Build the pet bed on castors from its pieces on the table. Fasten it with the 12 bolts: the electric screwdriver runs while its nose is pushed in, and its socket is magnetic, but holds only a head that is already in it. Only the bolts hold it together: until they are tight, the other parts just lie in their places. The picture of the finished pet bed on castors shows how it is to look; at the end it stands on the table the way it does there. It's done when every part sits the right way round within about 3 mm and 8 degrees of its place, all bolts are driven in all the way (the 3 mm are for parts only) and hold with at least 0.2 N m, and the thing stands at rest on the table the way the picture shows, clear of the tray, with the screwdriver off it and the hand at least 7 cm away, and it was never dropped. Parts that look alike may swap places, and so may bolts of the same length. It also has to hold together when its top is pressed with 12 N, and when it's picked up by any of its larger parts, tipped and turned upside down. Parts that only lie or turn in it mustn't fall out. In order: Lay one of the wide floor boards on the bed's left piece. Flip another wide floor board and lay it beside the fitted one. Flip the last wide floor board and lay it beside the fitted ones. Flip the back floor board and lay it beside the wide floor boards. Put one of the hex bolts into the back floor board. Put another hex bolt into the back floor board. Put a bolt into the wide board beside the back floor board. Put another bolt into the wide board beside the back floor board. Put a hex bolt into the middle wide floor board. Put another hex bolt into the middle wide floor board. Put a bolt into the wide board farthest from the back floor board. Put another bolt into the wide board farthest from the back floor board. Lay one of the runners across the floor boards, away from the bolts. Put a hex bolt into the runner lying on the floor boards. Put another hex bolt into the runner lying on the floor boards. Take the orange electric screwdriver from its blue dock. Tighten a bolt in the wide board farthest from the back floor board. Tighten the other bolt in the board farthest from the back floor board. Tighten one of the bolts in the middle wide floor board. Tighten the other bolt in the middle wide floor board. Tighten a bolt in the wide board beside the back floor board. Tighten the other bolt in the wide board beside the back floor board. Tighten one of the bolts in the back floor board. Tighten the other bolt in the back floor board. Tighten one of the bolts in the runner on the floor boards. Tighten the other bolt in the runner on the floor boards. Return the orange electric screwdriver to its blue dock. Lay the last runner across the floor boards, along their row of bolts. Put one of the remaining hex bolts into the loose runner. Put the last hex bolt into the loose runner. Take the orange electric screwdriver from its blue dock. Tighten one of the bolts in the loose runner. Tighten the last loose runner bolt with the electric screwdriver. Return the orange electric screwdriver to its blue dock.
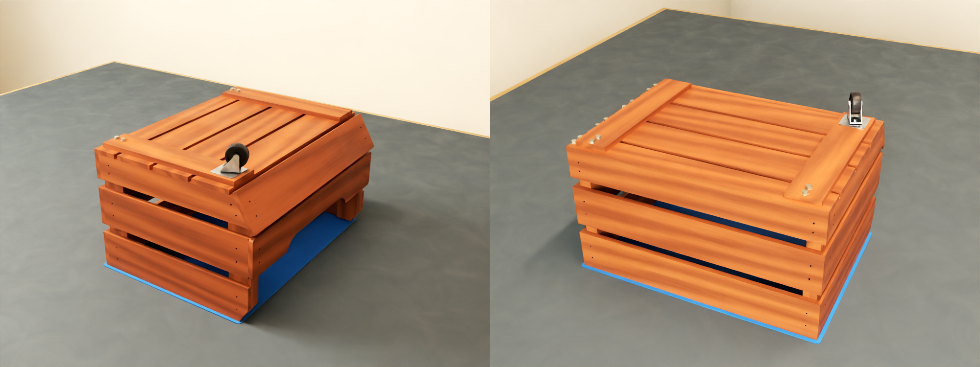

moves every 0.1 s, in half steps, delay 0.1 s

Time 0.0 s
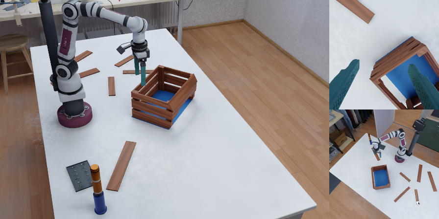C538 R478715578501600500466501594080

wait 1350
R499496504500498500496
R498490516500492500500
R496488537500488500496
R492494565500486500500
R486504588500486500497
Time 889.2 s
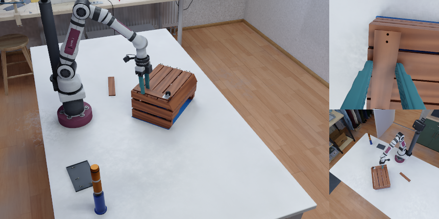C538 R483748605508600495546501589036

hold
hold
hold
hold
hold
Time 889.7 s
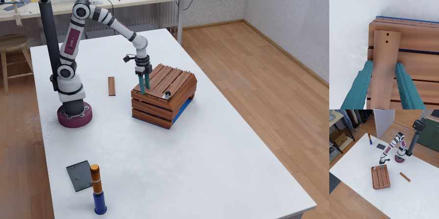C538 R483748605508600495546501589036

hold
hold
hold
hold
hold
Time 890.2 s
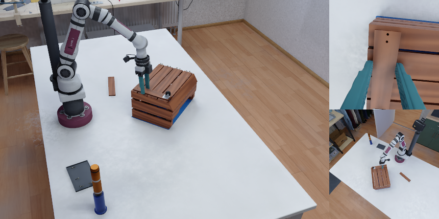C538 R483748605508600495546501589036

hold
hold
hold
hold
hold
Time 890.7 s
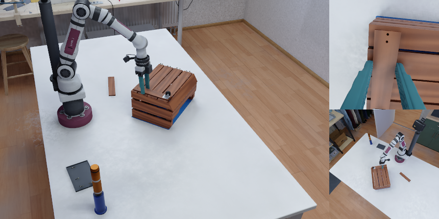C538 R483748605508600495546501589036

hold
hold
hold
hold
hold
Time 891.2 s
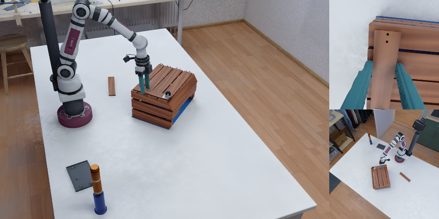C538 R483748605508600495546501589036

hold
hold
R500504500500500500514
R497502500500500500506
hold
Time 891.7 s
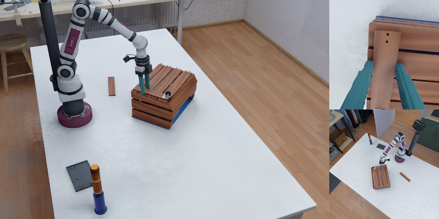C538 R483748605508600495546501589043

hold
hold
hold
hold
hold
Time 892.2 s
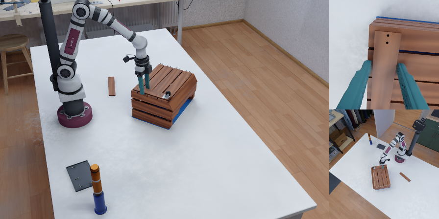C538 R483749605508600495546501589042

hold
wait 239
R500490500502498501500
R500476500502496501500
R494470485503488500500
R483472463504476501492
